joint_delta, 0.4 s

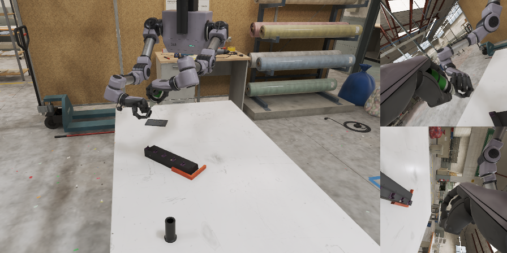R joints 43 -4 57 68 -89 -140, 647 -3 268, 55 65 -52, -67 72 19, 0, tips 15 41 108, 21 51 109, 5 45 63, -12 43 56, -28 41 51. L joints 63 -1 44 66 -101 -75, 648 51 383, -6 -46 -89, 8 88 -46, 29, tips 15 -24 124, 22 -68 126, 5 -68 126, -12 -43 56, -28 -40 51. Torso joints 563. Base. Camera 1727 560 831, -85 -26 -45, -30 95 2

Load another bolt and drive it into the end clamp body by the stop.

R501500499500500500500t502506497i500495497m500500501r500500501l500500500 L502501496500500497485t504467488i500516495m499516493r500500500l500500500 B500500500
